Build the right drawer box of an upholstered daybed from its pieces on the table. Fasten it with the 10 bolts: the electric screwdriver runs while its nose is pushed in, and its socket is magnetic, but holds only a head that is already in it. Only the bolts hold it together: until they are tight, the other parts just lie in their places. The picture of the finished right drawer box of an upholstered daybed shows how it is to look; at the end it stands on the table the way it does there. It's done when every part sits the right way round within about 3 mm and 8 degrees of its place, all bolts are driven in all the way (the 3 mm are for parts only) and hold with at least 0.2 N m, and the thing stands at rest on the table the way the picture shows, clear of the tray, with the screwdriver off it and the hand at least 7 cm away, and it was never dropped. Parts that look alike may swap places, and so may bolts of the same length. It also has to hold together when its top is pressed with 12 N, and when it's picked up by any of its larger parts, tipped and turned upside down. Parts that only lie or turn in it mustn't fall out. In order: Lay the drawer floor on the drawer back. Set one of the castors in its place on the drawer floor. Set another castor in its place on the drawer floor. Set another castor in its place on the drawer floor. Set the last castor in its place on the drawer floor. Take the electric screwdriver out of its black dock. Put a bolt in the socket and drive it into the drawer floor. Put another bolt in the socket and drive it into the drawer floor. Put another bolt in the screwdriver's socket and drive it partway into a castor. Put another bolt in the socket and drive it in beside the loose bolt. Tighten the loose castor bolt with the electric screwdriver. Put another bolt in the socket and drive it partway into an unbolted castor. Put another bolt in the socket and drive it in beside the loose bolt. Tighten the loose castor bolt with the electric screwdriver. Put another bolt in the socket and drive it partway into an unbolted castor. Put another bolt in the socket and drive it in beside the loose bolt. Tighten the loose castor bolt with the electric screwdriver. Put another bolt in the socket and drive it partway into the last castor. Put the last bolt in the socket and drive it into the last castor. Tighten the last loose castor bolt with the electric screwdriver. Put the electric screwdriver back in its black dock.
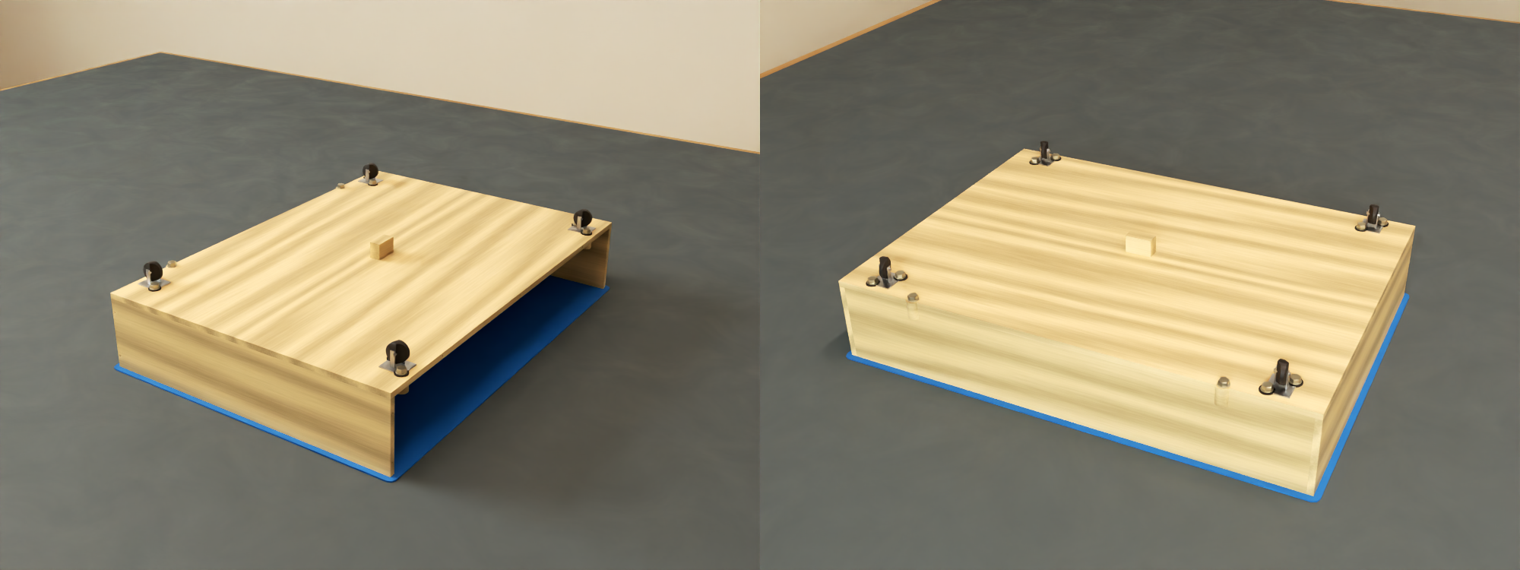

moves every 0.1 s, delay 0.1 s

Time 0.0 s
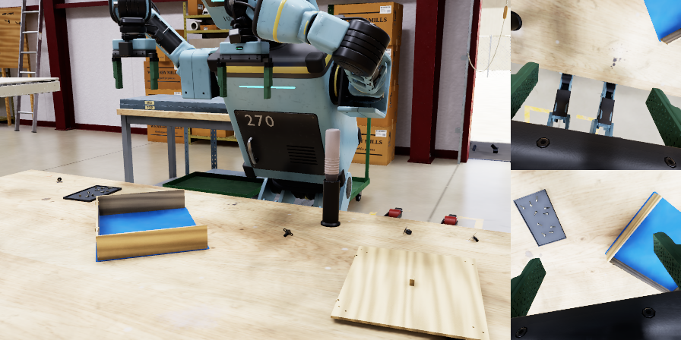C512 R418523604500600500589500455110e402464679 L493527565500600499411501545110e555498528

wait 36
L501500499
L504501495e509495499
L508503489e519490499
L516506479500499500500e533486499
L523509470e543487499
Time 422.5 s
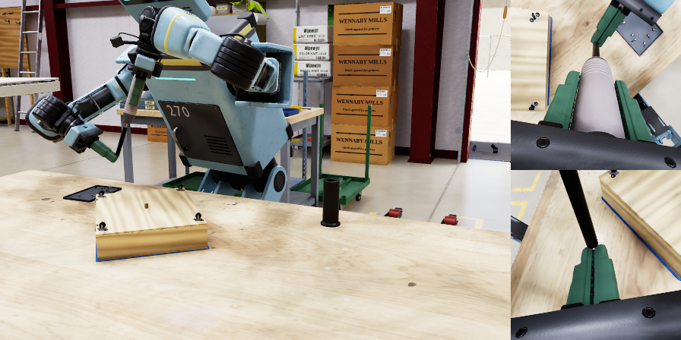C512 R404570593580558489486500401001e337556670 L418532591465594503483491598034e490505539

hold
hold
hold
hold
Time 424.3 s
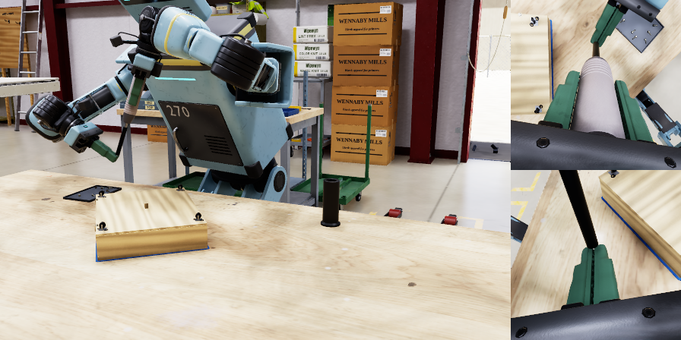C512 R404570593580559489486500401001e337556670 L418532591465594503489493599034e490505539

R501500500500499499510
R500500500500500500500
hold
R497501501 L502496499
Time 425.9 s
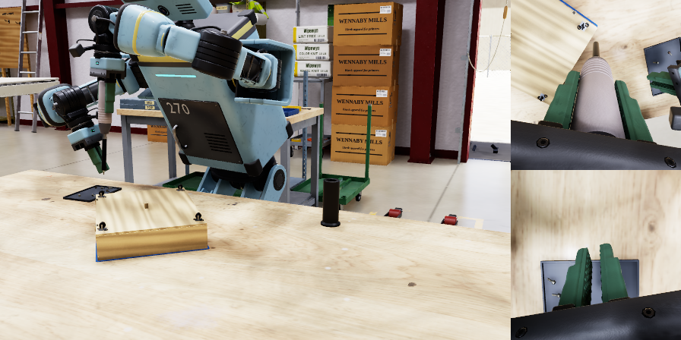C512 R391582608537593493479501402010e330545676 L404535570493600495437500578034e478501543

R489510516504502517500 L485508481501484493500
R488508514503501516500 L487507484500487495500
R489511515503501516500 L493514491500493497500
R489511515503502516500 L498511498500498499500
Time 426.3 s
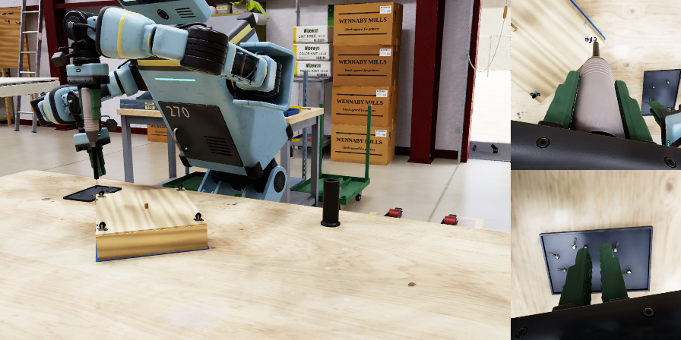C512 R386587614513599498476501403010e329544674 L399540562503600495422506563034e471499546

R490514514503502515500 L500504501
R492517511503502512500 L500500501500500500500
R495517506502501507500
R498512502
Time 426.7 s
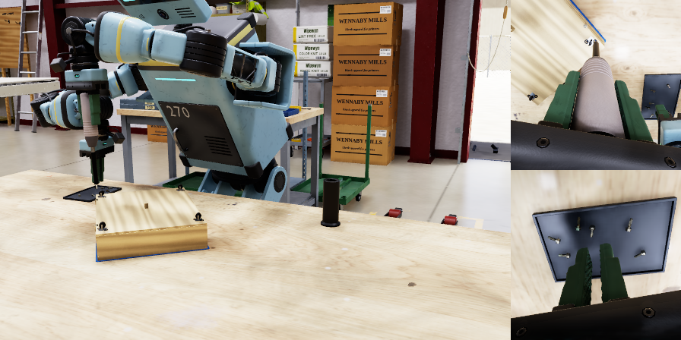C512 R382594620492600502473500404010e330544672 L398542562504600495422506562034e470500546

R500505500
R500501500
hold
hold
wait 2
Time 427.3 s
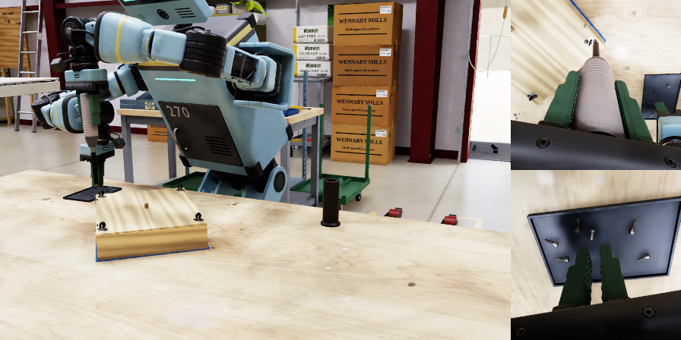C512 R382596620492600502473500404010e330546672 L398542562504600495422506562034e470500546

hold
hold
hold
hold
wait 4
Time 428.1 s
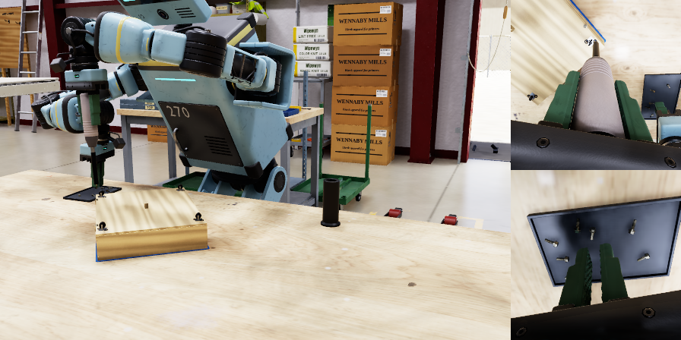C512 R382596620492600502473500404010e330546672 L398542562504600495422506562034e470500546

hold
hold
hold
hold
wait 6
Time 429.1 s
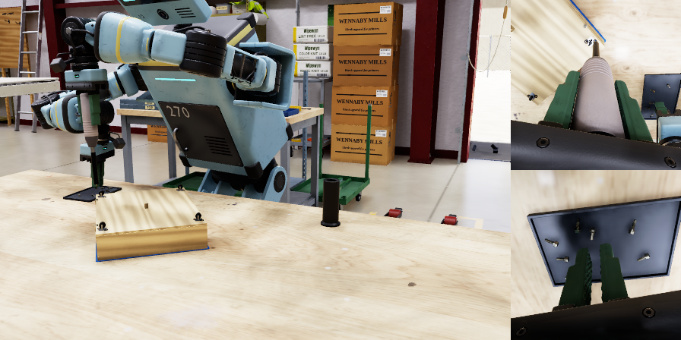C512 R382596620492600502473500404010e330546672 L398542562504600495422506562034e470500546

hold
hold
hold
hold
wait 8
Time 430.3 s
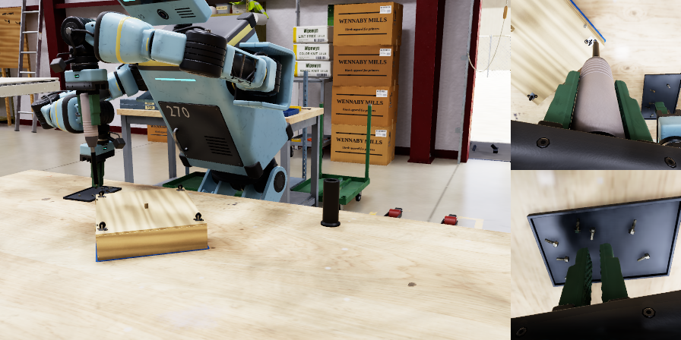C512 R382596620492600502473500404010e330546672 L398542562504600495422506562034e470500546

hold
hold
hold
hold
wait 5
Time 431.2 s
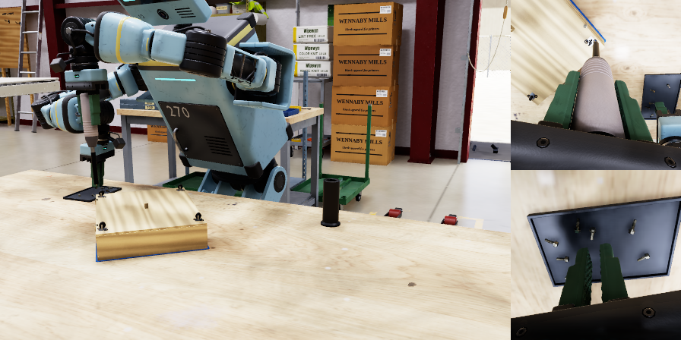C512 R382596620492600502473500404010e330546672 L398542562504600495422506562034e470500546

hold
hold
hold
hold
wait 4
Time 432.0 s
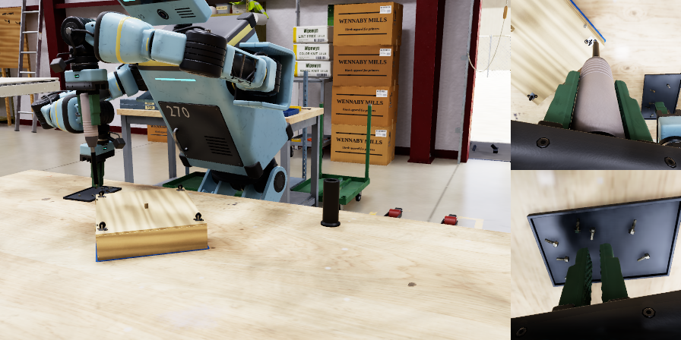C512 R382596620492600502473500404010e330546672 L398542562504600495422506562034e470500546

hold
hold
hold
hold
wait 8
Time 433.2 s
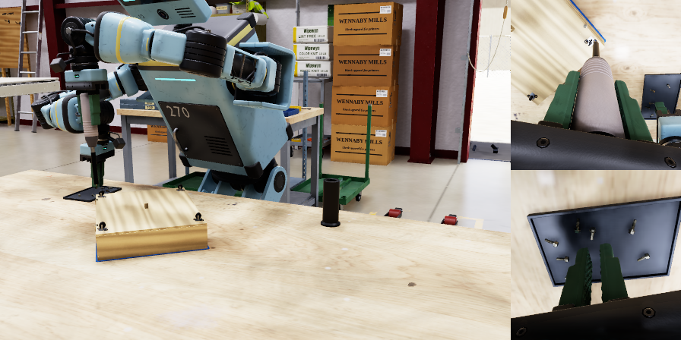C512 R382596620492600502473500404010e330546672 L398542562504600495422506562034e470500546

hold
hold
hold
hold
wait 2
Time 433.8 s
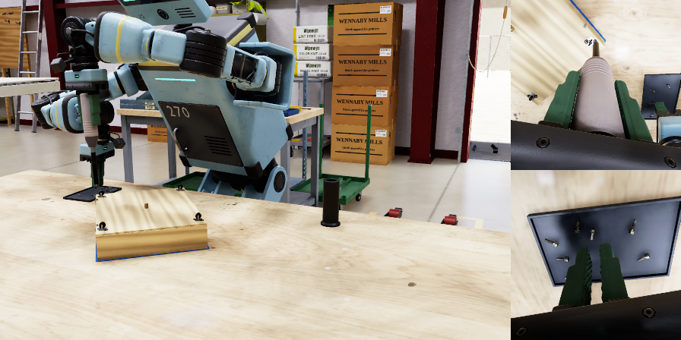C512 R382596620492600502473500404010e330546672 L398542562504600495422506562034e470500546

hold
hold
hold
hold
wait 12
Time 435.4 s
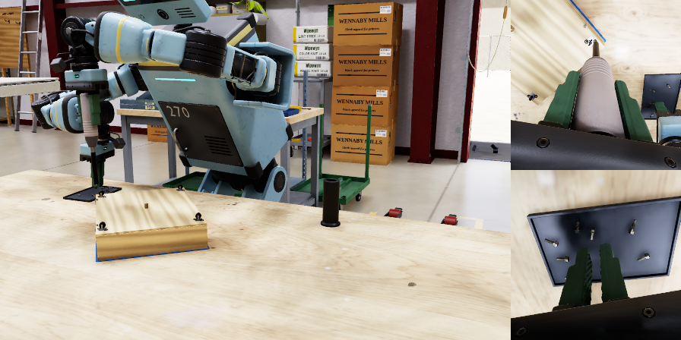C512 R382596620492600502473500404010e330546672 L398542562504600495422506562034e470500546

hold
hold
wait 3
L500500500
L501503501
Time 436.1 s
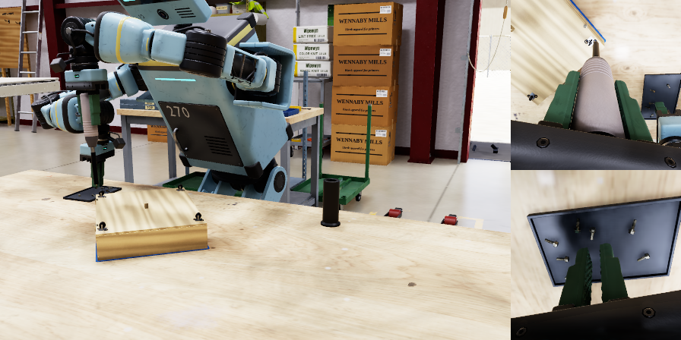C512 R382596620492600502473500404010e330546672 L398542562504600495422506562034e470500546

L502507502
L502508501
R501501500 L501507500
R502503499 L501505500
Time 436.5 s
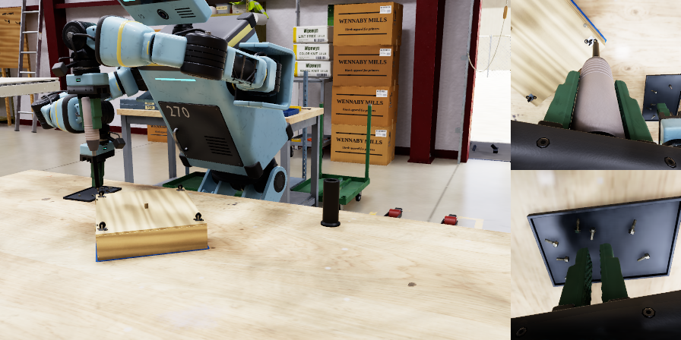C512 R382596620492600502473500404010e330546672 L399545563504600495422506562034e471502546

R503506498 L501503500e501498500
R503508499 L501501500
R502509500 L500500500
R501508500 L500501500
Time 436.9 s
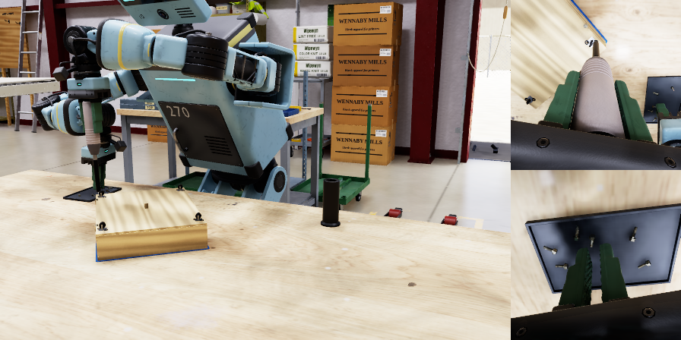C512 R383598619492600502473500404010e331547671 L399547563504600495422506562034e471502545

R501506500 L500501500
hold
R500501500500500500489
hold
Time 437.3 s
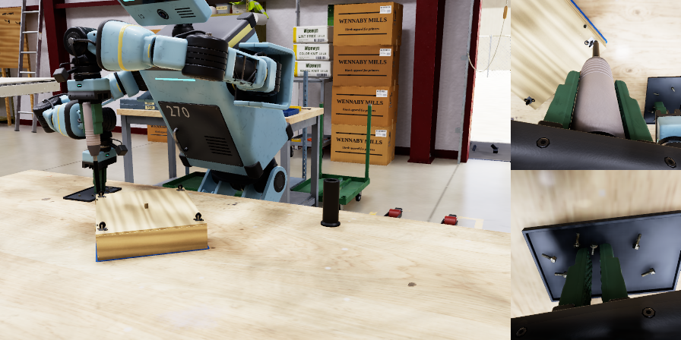C512 R383601619492600502473500404010e332548671 L399548563504600495422506562034e471503545

hold
hold
hold
hold
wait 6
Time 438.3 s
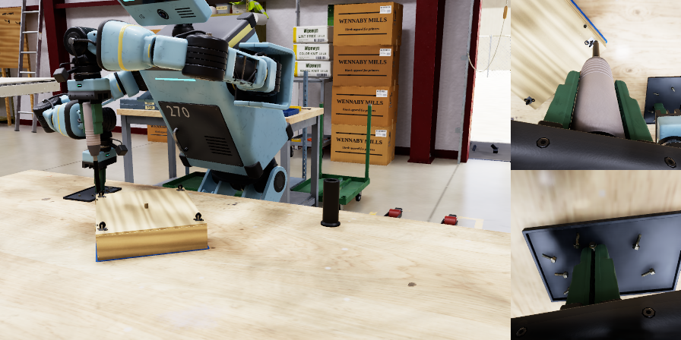C512 R383601619492600502473500404002e332548671 L399548563504600495422506562034e472503545

L499500499
L499501499
L499503500
L500503500
hold
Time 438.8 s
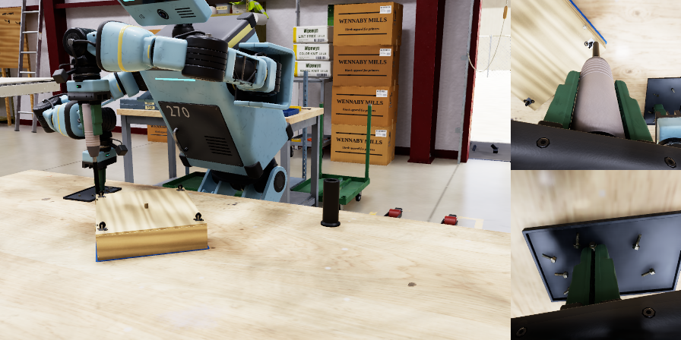C512 R383601619492600502473500404002e332548671 L399549562504600495422506562034e471503545

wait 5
L500499500
L500498500
L500497500
hold
L500500500
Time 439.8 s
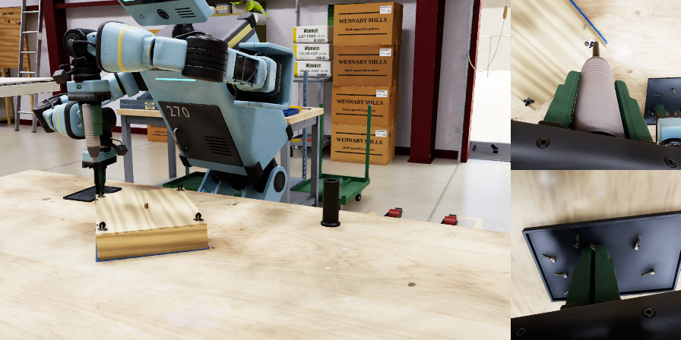C512 R383601619492600502473500404002e332548671 L399548562504600495422506562034e471503545

L500502500
hold
hold
hold
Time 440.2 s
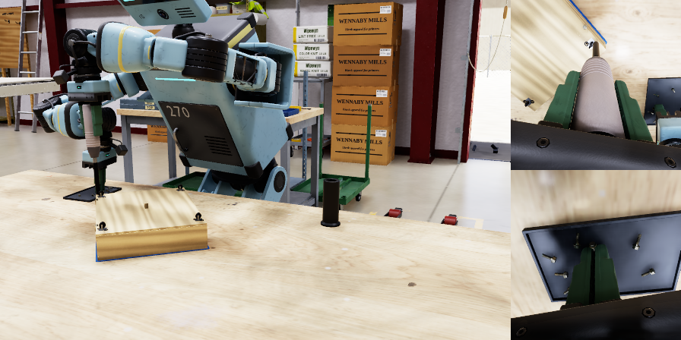C512 R383601619492600502473500404002e332548671 L399549562503600495422506562034e471503545

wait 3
R500497500 L500501500
R500491499500500499500e498493499 L500503500
R502482496499500496500 L500505500
R506474491498499491500 L500506500
R510474488498498487500 L500506499
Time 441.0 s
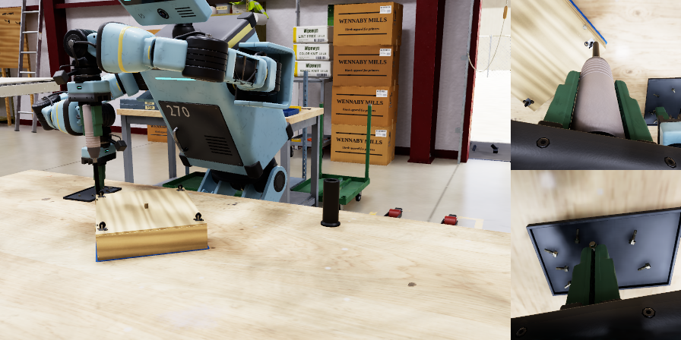C512 R383596619494600501473500404002e331546671 L399549562503600495422506562034e471503545

R512480486497498484500
R513486485496498482500
R513490485496498482500
R513491485497498482500
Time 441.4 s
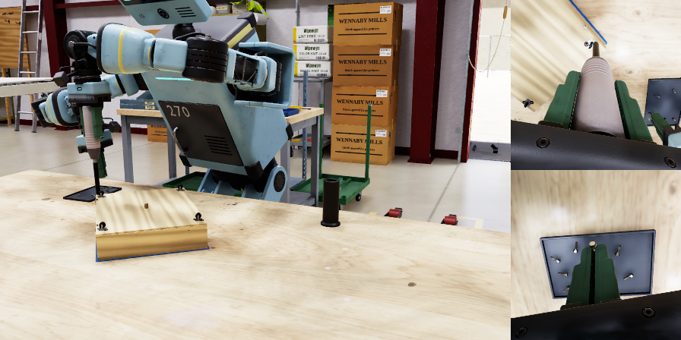C512 R389587613517598497476501403002e330545673 L399550562504600495422506562034e471504545

R514491484497498482500
R514491483496497482500
R513490484496497483500e503507501
R512490484496498482500
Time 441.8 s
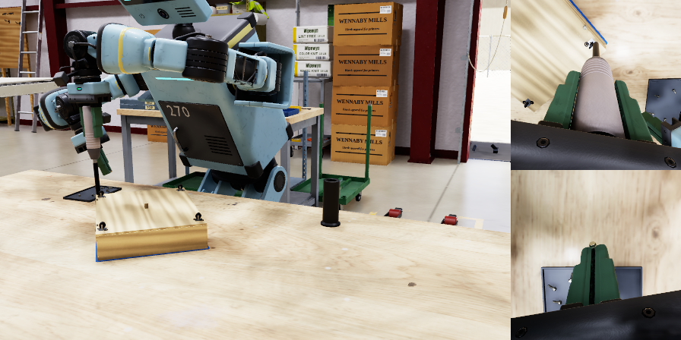C512 R395583606544590493480502402002e331549674 L399550562504600495422506562034e471504545

R512490484496498482500 L500504500
R512490485497498482500
R512489485497498483500
R512491486497498484500
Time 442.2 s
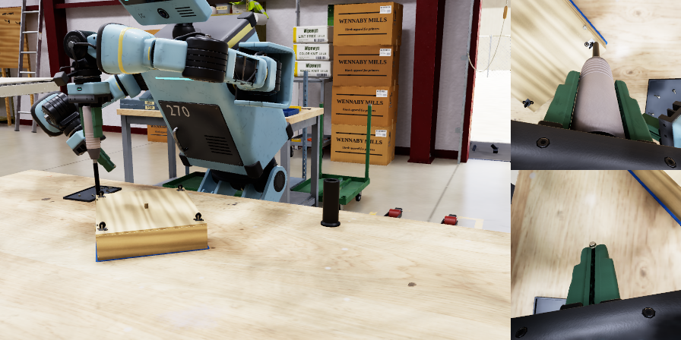C512 R400578599566574490484501401002e334553673 L399550562504600495422506562034e471504545

R509492488497499487500
R505495492498499492500
R502498497499500497500
hold
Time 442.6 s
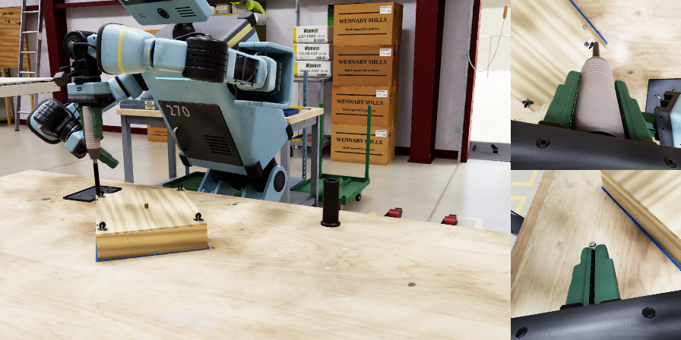C512 R404574594580560489487500401002e337557671 L399550562504600495422506562034e471504545

hold
hold
hold
hold
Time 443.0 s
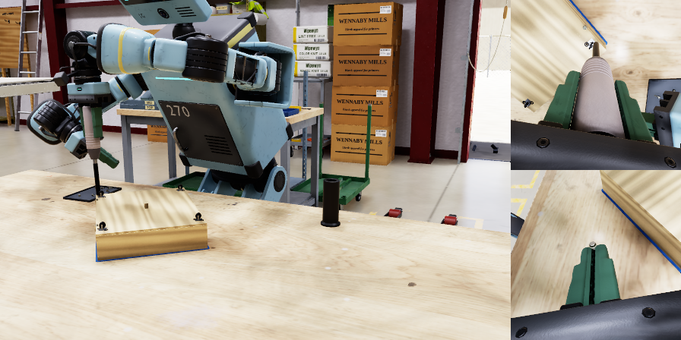C512 R404574594580559489486500401002e337558671 L399550562504600495422506562034e471504545

hold
hold
hold
L500502499
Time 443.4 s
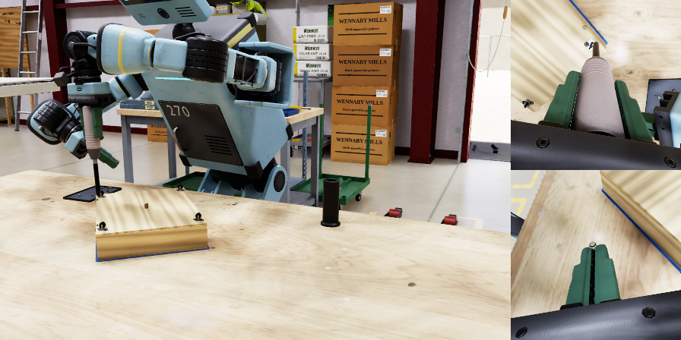C512 R404574594580559489486500401002e337558671 L399550562504600495422506562034e471504545

L500500499
L499499499
hold
L500501500
